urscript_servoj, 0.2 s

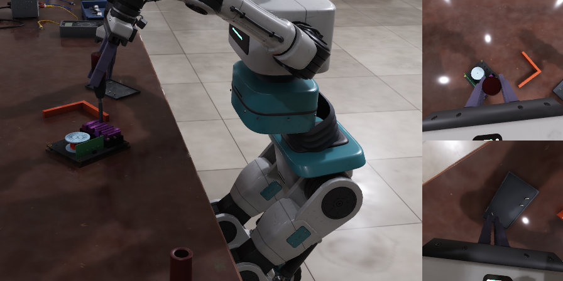R joints 87 69 -86 109 -101 89 -107, 461 -376 33, 15 -11 -98, 55 84 -1, 8. L joints 125 16 -109 98 -83 73 -100, 517 33 169, 43 0 -90, 1 -100 0, 37. Torso joints 217. Base. Camera 589 1675 758, -20 -88 -42, -98 21 4
servoj([1.5203, 1.2111, -1.4955, 1.9054, -1.7554, 1.5545, -1.8675]) # right
rq_move(239) # right
servoj([2.1795, 0.2875, -1.9018, 1.7127, -1.4457, 1.2755, -1.7507]) # left
rq_move(181) # left
set_torso([0.217])
set_base([0.000, 0.000, 0.0000])

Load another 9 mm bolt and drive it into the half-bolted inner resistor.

servoj([1.5229, 1.2082, -1.4765, 1.8496, -1.6774, 1.5569, -2.1567]) # right
rq_move(225) # right
servoj([2.1796, 0.2826, -1.9001, 1.7074, -1.4450, 1.2767, -1.7519]) # left
rq_move(204) # left
